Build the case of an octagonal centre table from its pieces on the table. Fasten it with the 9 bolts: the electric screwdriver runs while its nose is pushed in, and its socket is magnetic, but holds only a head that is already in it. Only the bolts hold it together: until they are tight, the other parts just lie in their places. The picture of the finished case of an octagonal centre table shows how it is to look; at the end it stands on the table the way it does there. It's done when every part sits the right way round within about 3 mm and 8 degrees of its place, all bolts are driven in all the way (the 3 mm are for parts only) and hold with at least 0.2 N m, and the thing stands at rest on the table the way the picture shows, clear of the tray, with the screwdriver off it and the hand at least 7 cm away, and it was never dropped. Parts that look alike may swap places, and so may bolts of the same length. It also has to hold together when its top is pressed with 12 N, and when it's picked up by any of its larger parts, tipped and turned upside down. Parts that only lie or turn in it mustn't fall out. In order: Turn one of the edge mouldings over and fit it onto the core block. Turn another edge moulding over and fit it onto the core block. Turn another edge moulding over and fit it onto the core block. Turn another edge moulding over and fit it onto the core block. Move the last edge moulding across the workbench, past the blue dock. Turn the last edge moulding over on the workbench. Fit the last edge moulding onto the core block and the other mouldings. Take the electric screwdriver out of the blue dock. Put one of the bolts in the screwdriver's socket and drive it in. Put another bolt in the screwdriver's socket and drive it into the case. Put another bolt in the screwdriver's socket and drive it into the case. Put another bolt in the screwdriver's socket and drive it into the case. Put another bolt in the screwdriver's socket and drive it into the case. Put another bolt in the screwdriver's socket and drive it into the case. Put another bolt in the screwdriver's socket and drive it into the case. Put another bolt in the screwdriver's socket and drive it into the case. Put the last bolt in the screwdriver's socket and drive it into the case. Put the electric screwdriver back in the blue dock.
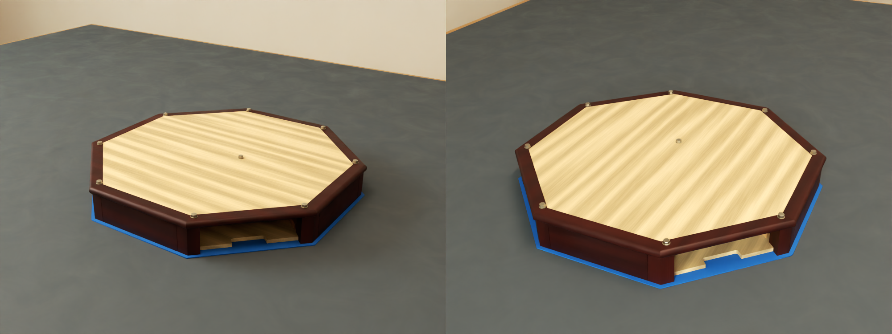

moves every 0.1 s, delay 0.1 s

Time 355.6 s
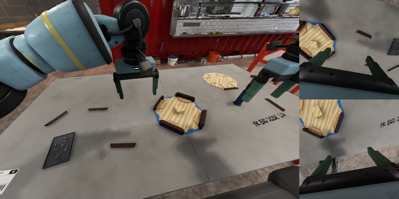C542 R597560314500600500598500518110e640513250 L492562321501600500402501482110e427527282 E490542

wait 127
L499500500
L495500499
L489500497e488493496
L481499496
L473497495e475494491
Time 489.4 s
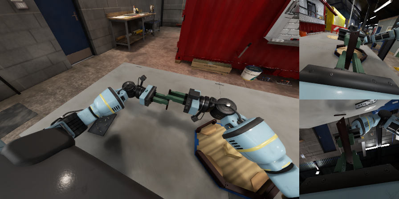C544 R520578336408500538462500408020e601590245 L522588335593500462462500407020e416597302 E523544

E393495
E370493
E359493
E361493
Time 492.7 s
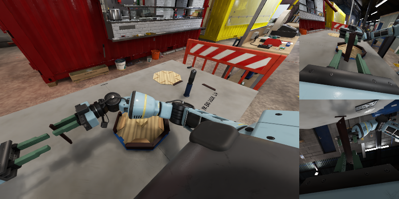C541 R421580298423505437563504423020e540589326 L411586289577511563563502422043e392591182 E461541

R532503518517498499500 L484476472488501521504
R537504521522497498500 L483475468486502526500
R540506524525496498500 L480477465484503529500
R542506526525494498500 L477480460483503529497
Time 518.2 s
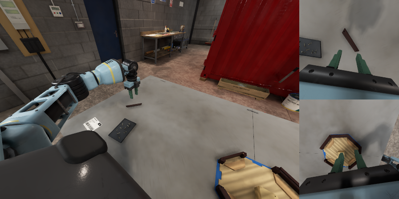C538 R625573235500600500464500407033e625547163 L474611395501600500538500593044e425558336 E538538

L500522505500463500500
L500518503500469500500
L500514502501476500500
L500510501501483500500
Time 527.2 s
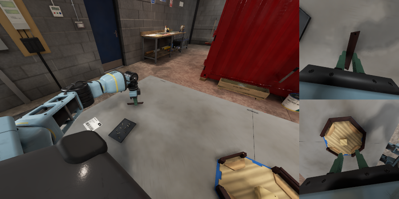C538 R612571251479596516458506409038e626549172 L478624394511599494507505600020e426564336 E538538

R465499543513504519505e501510515 L520478480497535485500
R465500543513504520500 L523479478499536484500
R464499544513504520503 L524480477500536482500
R464500544513503520500 L525482477501535481500
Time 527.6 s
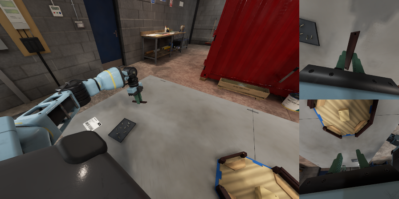C538 R596570270454581535450509414043e626554180 L488614384529594481559498581020e423563335 E538538

R466502543513503520500 L525484477502534480500
R466504543512503520500 L525485476504534479500
R466504543512503520503e493525521 L526485476506533477500e498503498
R467506542512503520500 L526487476508531476500
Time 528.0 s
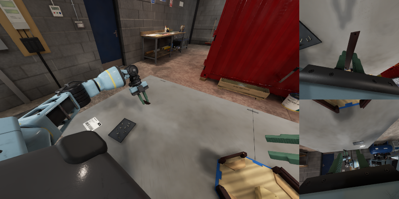C538 R581572289434556550444508417042e624565189 L499608374544584468586470541020e423565335 E538538

R468508541512503520500 L526488476509531475500
R470512540511502521500 L526490475510529474500
R472515540511501520500 L527490476511527473500
R473517537510501518500 L527491475513526472500
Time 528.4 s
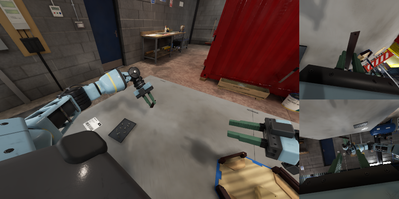C538 R567577307423525559440504420045e616582201 L510603363558570458575434495020e423570334 E538538

R475516532509502516500 L527491474514525471500
R478514525507501513500 L526492474515523471500
R481511519505501509500 L525493474516521470500
R486507513503501505500 L525493475517520469500
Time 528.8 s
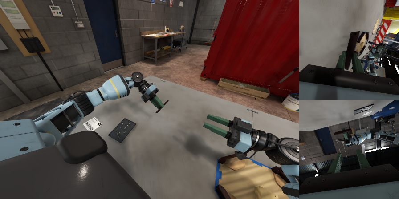C538 R557583319421503561439500421045e605595210 L522599352569552449532416457020e425578331 E538538

R490504508502500502500 L526493475517518469500
R494501504501500501500 L527493476518516468500
R498500502 L526494476519514467500
L526495476520511467500
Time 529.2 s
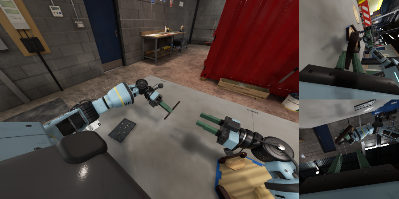C538 R554584322421500561439500421045e602597212 L534596341576532443479429433020e430588328 E538538

L526496476520509467500
L524496476519508467500
L522496477519506469500
L520497481517504473500
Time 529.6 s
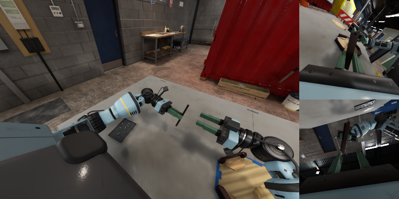C538 R554584322421500561439500421045e602597212 L545595331579511440445471422020e437600321 E538538

L516497485513503478500
L511499489509502485500
L507500493506501491500
L503500497503500495500
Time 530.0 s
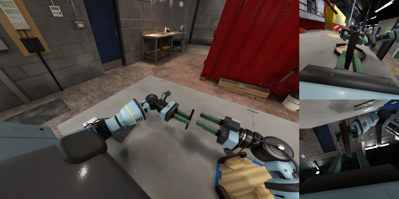C538 R554584322421500561439500421045e602597212 L550594326579501439439498421020e443605317 E538538

L501500499
hold
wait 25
R499500501
R497501502
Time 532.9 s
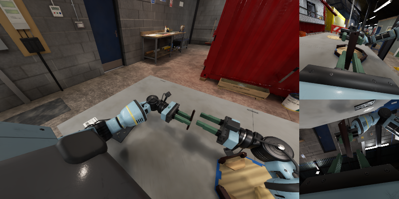C538 R554584322421500561439500421045e602597212 L550594325579500439439500421020e443606316 E538538

R494501504
R491501506
R490500508
R491500509
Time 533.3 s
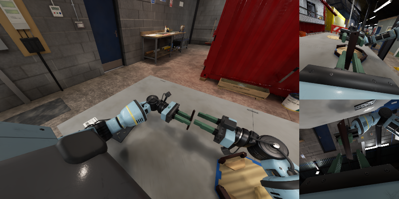C538 R551584324421500561439500421045e600597215 L550594325579500439439500421020e443606316 E538538

R492500508
R493500505
R496500503
hold
